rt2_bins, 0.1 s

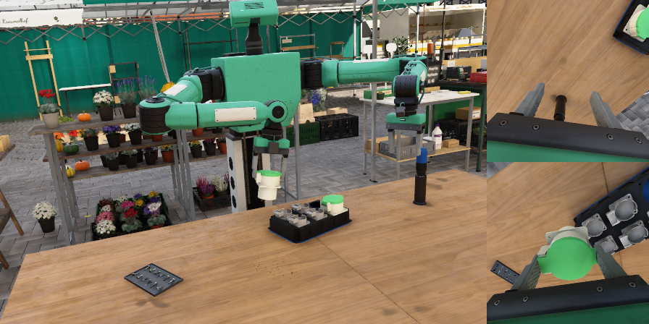R 476 -134 197, 5 -18 -98, 19 97 -17, 82. L 605 299 241, 0 0 -100, -87 -49 0, 74. Base. Camera 1671 -597 600, -92 29 -27, 32 94 -7

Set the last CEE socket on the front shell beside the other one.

0 126 146 126 126 130 139 89 128 128 128 128 128 128 82 128 128 128
